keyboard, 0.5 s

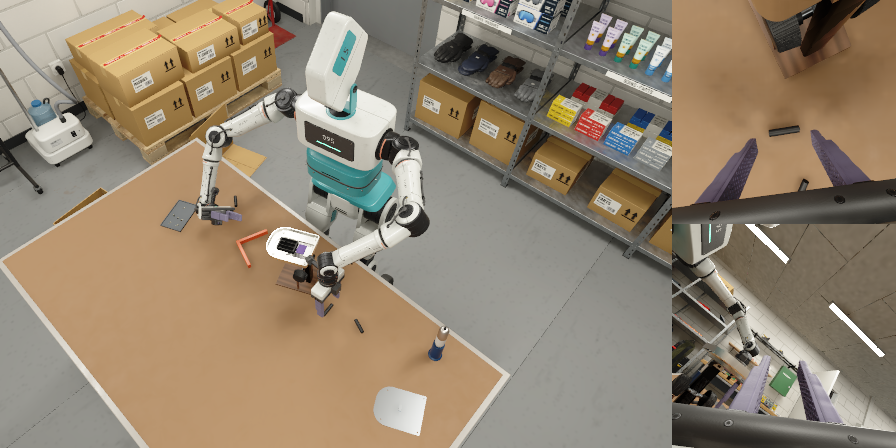R -373 1395 1113, 59 -54 -59, -80 -45 -39, 42. L -26 1558 852, 0 100 0, 59 0 81, 82. Base. Camera 1615, 0 79 61, 100 0 0

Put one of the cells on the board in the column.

L> f8 s1
